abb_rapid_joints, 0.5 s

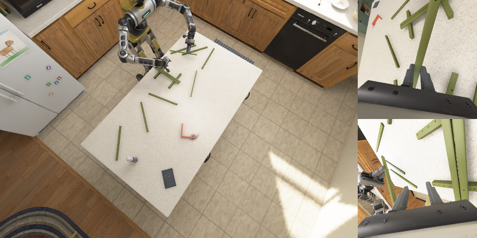R joints 81 53 -88 86 126 -65 28, 487 -166 138, -4 69 -72, -13 -72 -68, 44. L joints 60 39 -63 89 86 -54 -85, 549 78 112, 30 -65 -70, -74 30 -60, 17. Torso joints 355. Base. Camera 1098 -901 1364, -15 26 -95, 80 59 4
T_ROB_R: MoveAbsJ [81.0,53.1,-88.1,85.8,126.2,-65.3,28.2], vmax, fine, tool0;
T_ROB_R: g_MoveTo 43.6;
T_ROB_L: MoveAbsJ [60.1,39.2,-63.4,89.2,86.1,-53.7,-84.6], vmax, fine, tool0;
T_ROB_L: g_MoveTo 16.6;
Set_torso [355.0];
Set_base [0.0,0.0,0.0];

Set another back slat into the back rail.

T_ROB_R: MoveAbsJ [66.1,38.4,-70.3,60.7,148.8,-83.5,22.4], vmax, fine, tool0;
T_ROB_L: MoveAbsJ [38.2,39.9,-49.2,96.8,106.2,-29.8,-113.9], vmax, fine, tool0;
T_ROB_L: g_MoveTo 0.0;
Set_torso [352.3];
